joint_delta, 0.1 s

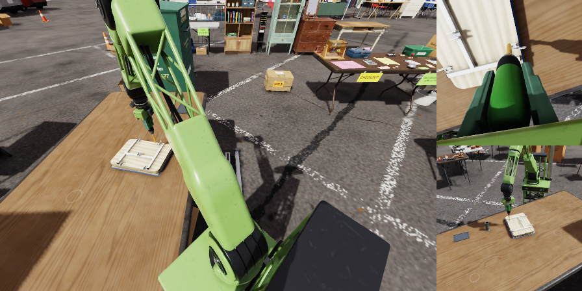R joints 8 37 106 1 37 -42, 820 -103 186, 0 1 -100, 56 -83 -1, 33. Torso joints 626. Base. Camera -1 138 790, 51 -49 -71, -70 -72 0

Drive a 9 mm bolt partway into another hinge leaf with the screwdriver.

R500501499499498500468 B500500500
